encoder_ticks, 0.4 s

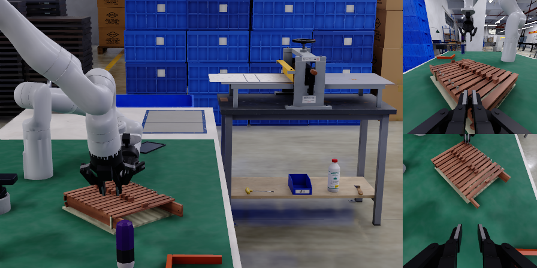R joints -63 37 -65 118 4 46 91, 389 -288 171, 0 50 -86, 100 0 0, 28. L joints -68 105 -66 119 -156 -32 -83, 375 149 65, 0 -99 -17, -100 0 2, 6. Camera 585 -1731 669, 2 97 -24, 100 -2 0
1327,2469,1313,3395,2094,2568,3080,28,1279,3247,1295,3398,276,1678,1102,6

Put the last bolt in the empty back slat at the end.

1317,2459,1301,3386,2086,2588,3081,28,1269,3237,1287,3400,269,1665,1099,10
